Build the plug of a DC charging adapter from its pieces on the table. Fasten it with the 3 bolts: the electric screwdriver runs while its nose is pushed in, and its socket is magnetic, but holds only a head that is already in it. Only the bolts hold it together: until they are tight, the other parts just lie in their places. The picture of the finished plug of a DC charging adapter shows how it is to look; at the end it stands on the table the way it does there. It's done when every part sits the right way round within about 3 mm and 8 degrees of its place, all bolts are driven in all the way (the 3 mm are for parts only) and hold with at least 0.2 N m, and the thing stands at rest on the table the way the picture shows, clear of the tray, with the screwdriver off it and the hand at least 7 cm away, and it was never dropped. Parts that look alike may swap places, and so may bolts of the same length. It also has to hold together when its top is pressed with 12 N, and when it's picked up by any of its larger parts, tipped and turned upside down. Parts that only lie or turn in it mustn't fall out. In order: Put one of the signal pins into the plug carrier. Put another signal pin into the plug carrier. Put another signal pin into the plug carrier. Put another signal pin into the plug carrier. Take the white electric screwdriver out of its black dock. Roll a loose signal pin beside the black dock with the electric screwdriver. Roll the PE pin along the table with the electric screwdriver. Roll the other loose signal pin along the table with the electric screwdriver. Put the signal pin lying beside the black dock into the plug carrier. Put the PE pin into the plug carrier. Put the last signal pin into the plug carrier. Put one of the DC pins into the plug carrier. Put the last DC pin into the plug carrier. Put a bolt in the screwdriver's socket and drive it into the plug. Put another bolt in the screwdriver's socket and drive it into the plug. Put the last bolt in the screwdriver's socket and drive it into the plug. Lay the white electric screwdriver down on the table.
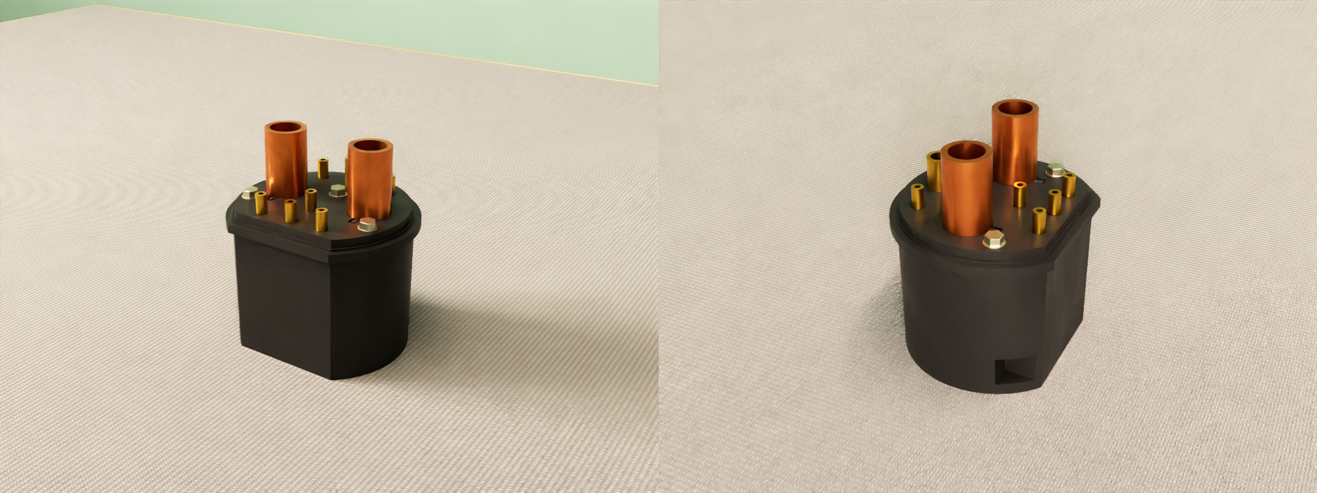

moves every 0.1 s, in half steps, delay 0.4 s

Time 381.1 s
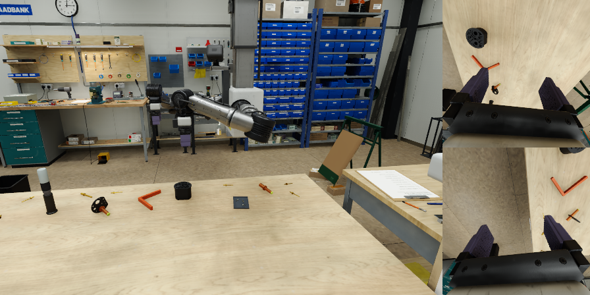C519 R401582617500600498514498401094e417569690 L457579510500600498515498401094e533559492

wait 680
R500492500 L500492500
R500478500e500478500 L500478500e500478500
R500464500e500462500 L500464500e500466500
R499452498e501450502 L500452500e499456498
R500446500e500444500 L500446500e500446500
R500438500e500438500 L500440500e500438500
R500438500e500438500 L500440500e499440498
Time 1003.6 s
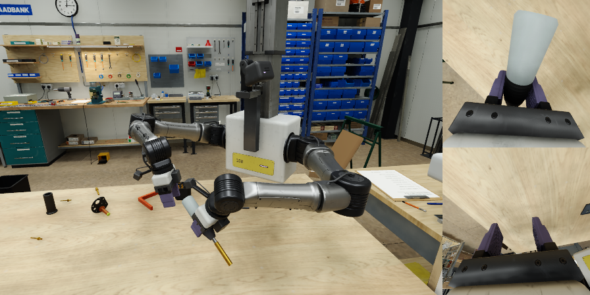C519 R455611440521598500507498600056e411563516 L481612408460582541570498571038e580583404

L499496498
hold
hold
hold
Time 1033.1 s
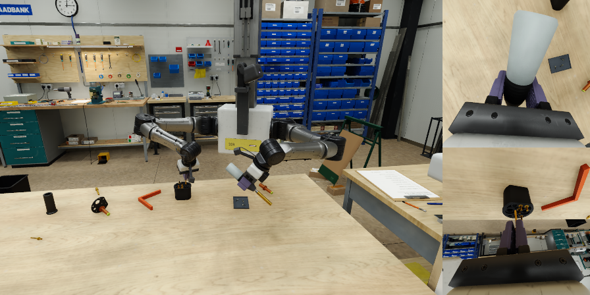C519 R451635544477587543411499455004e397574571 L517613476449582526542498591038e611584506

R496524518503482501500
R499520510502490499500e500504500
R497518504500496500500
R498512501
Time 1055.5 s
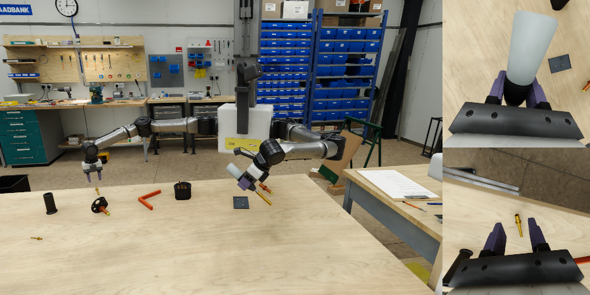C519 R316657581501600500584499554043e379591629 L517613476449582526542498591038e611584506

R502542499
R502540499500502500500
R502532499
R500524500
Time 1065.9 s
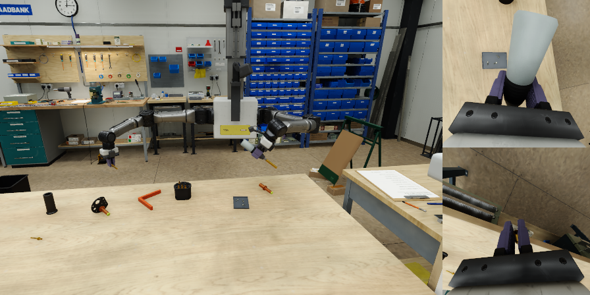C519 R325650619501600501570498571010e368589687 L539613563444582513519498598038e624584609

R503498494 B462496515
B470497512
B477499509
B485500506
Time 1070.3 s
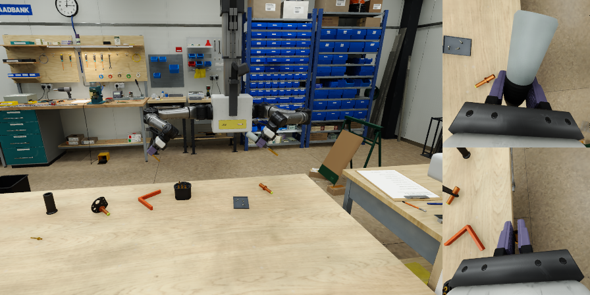C519 R390627607428568484478499597010e376585682 L549613603443582507509498600038e628584662

R567502460487472521500
R568502462487472521500
R569504464484472520500e538498461
R569504464483472519500
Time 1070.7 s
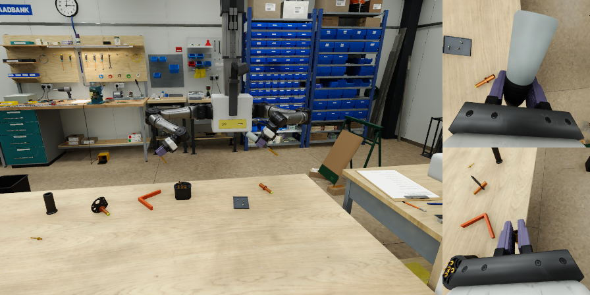C519 R404626600422552464458499591010e382584672 L549613603443582507509498600038e628583662

R569502464483472519500
R570504465483472519500
R570506465482472517500
R568504469481474515500
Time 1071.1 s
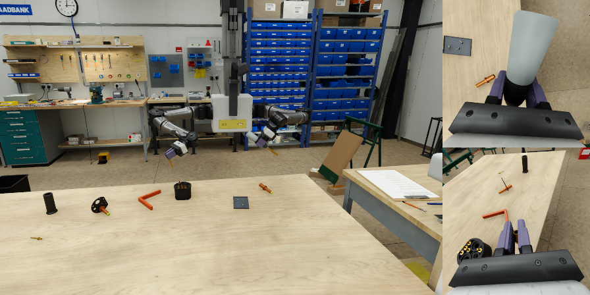C519 R419627591425535444440500580010e390584663 L549613603443582507509498600038e628584662

R552504478485480511500
R532502484490486506500
R514500492495492503500
R503500498
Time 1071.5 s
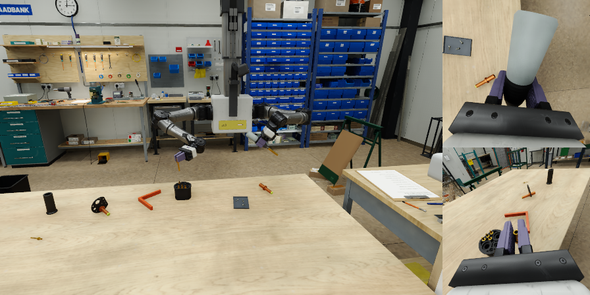C519 R434627583435516426425500566010e398586655 L549612603443582507509498600038e628584662

hold
hold
hold
hold
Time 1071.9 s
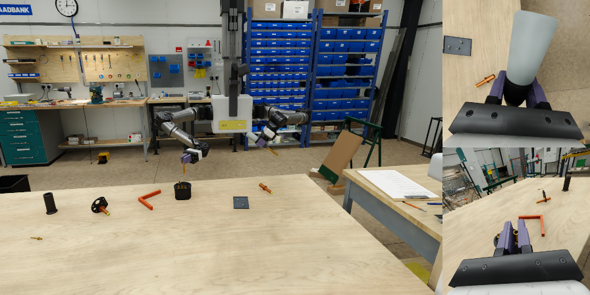C519 R442628580443506418418501557010e403588652 L549613603443582507509498600038e628584662

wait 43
R501500497
R501502490
R500504479
R500508463501500502500
R501512449e527502483
R502514442
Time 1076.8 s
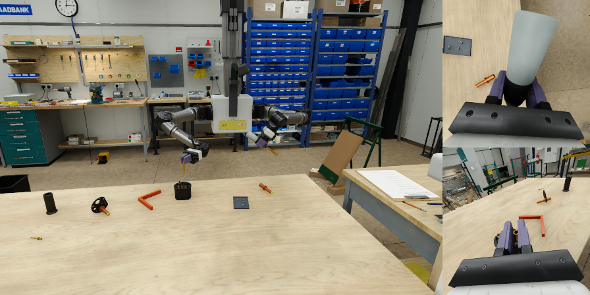C519 R442628579443506418418501557010e403588652 L549613603443582507509498600038e628584662

R500514443
R500516459502500499500
R501516477
R501516490
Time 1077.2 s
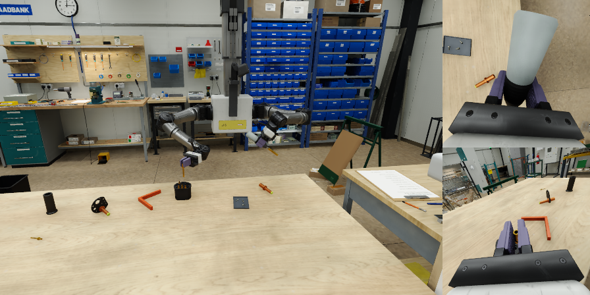C519 R442630571443506418418500557010e407589650 L549612603443582507509498600038e628584662

R501514497
R500510500
hold
hold
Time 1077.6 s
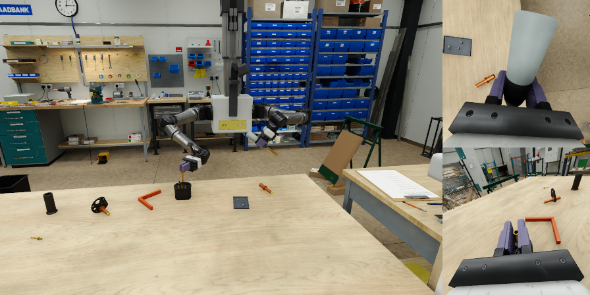C519 R442633563443507418418500557010e411591647 L549613603443582507509498600038e628584662

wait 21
R501500497
R501502497
hold
hold
hold
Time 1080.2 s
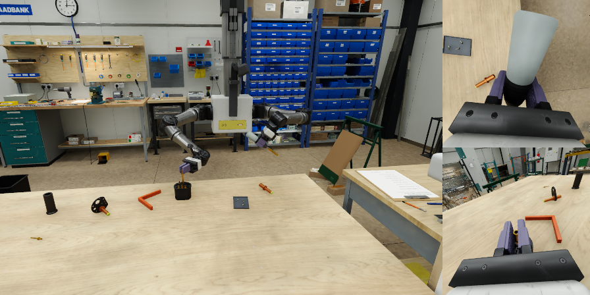C519 R442635563443507418418500557010e412592646 L549613603443582507509498600038e628584662

R499500498
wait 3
R500504500
R500508500
R502510499
R500510500
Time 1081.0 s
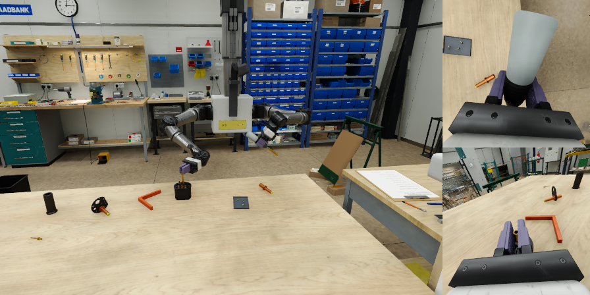C519 R442636562443507418418500557010e412592646 L549613603443582507509498600038e628584662

R499510498
R499510498
R502510499
R502510499
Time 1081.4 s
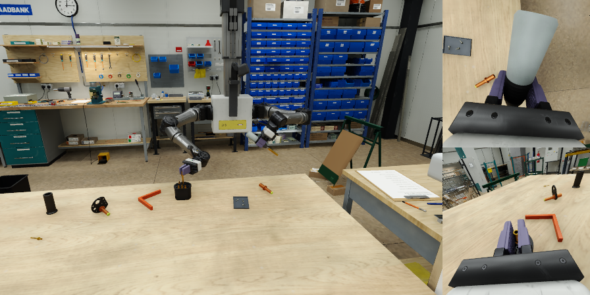C519 R442637562443507418418500557010e412593646 L549613603443582507509498600038e628584662

R500510500
R500510500
R500510500
R500510500
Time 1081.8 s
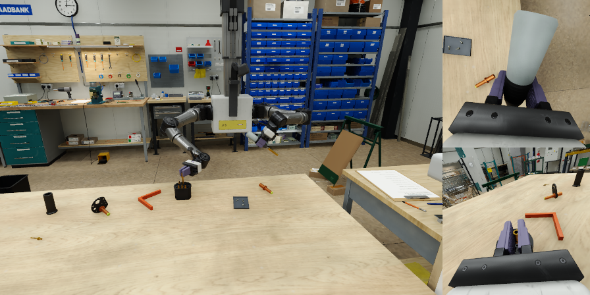C519 R442640562443507418418500557010e413595646 L549613603443582507509498600038e628584662

R500512500
R500512500
R499510498
R499510498
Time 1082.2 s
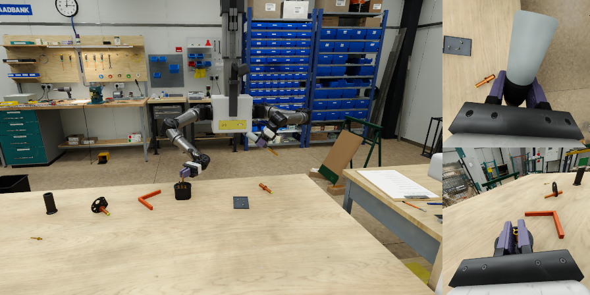C519 R442642562443507418418500557010e414596646 L549613603443582507509498600038e628584662

R502510499
R502510499
R502510499e507500496
R502512499
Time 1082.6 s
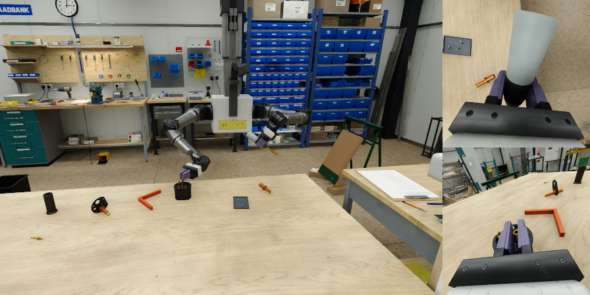C519 R442644562443507418418500557010e414598646 L549613603443582507509498600038e628584662

R502510499
R502508499
R502506499
R500506500
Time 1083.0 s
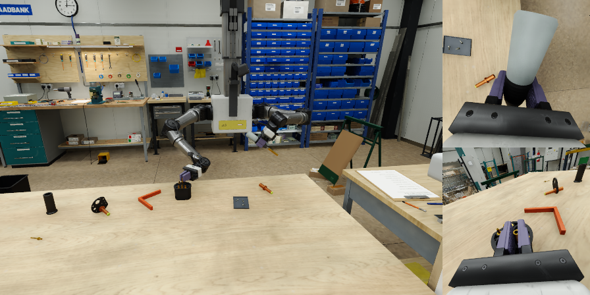C519 R442647562443507418418500557010e415599645 L549613603443582507509498600038e628584662

R500506500
R501506497
hold
R500500500
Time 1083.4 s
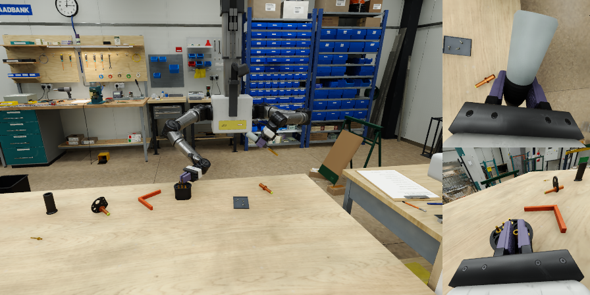C519 R442649562443507418418499557010e416599645 L549613603443582507509498600038e628584662

hold
hold
hold
R500500500500500500514
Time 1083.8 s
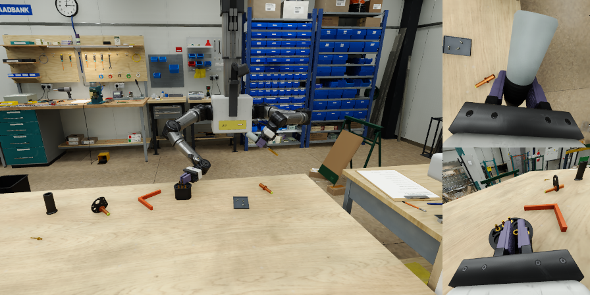C519 R442650562443507418418499557010e416600645 L549613603443582507509498600038e628584662

R501500497500500500504
hold
R500500500
hold
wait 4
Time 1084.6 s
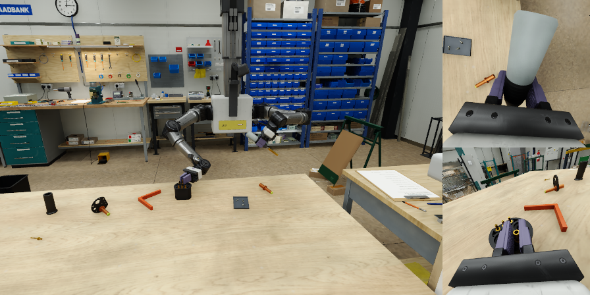C519 R442650562443507418418500557014e416600645 L549613603443582507509498600038e628584662

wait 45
R500494500
R500484500
R502472503
R509460511
R516452525502500499500
R522448543509498495500
R523452554516496488500
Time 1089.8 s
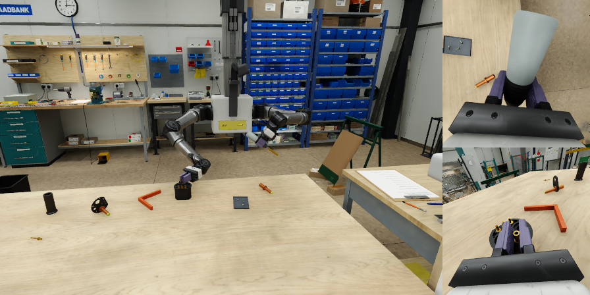C519 R442648563443507418418500557014e416599645 L549613603443582507509498600038e628584662

R516460553525494484500e462456521
R507464546529492482500
R506464543530492481500
R505470545533492481500
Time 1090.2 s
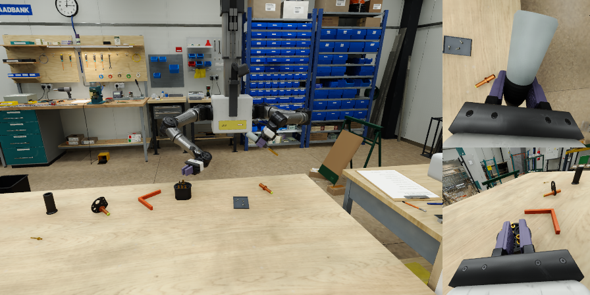C519 R445639568444510418417499557014e411594647 L549612603443582507509498600038e628584662

R503466546533492481500
R504470544533492481500
R504472544534492483500
R504474544532492484500
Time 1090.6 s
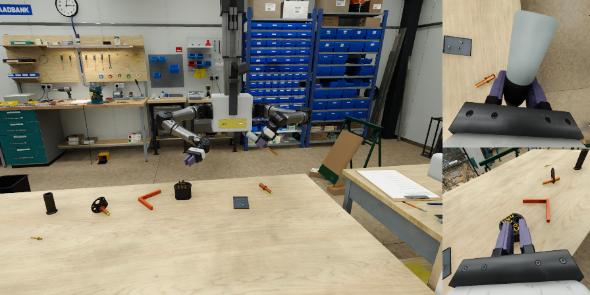C519 R448631579451534419414500552014e402585652 L549613603443582507509498600038e628583662

R504476544532494484500
R505482545535492485500
R505484545535492485500
R504488544533492486500
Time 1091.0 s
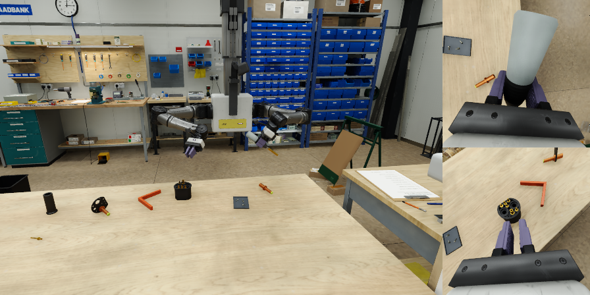C519 R449624590462558428411499546014e395579659 L549613603443582507509498600038e628583662

R504492544533492486500
R505496545536492487500
R506498547536494487500
R505498545534494488500
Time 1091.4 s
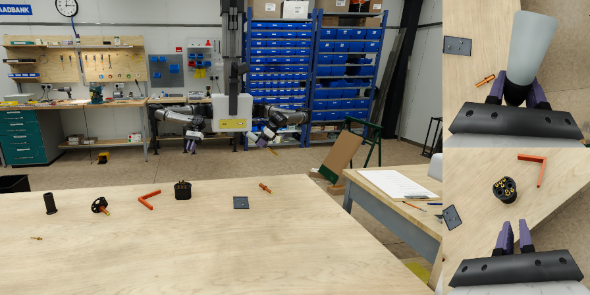C519 R450620600474578444409499541014e390575664 L549613603443582507509498600038e628583662

R505498545535492489500e493492513
R503498546535492489500
R504498548535492489500
R503496542532494491500
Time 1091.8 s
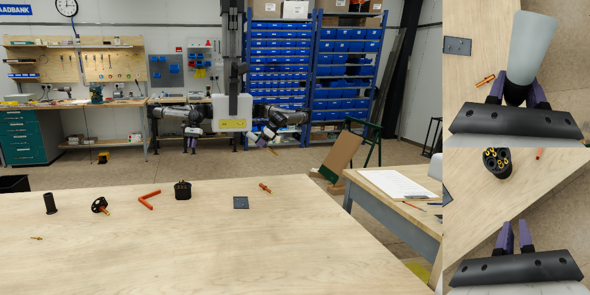C519 R452618610486592465406499535014e387574668 L549613603443582507509498600038e628583662

R502500529522496495500
R501500518514496497500
hold
hold
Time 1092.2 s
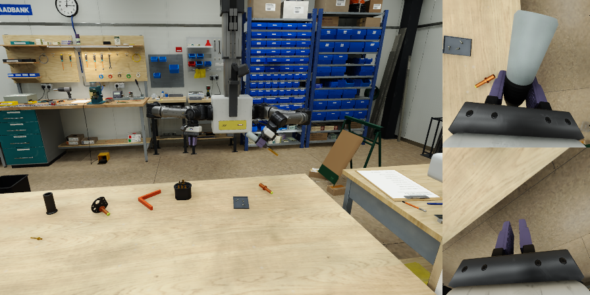C519 R453618621495599489404499529014e385574670 L549612603443582507509498600038e628584662

hold
hold
hold
hold
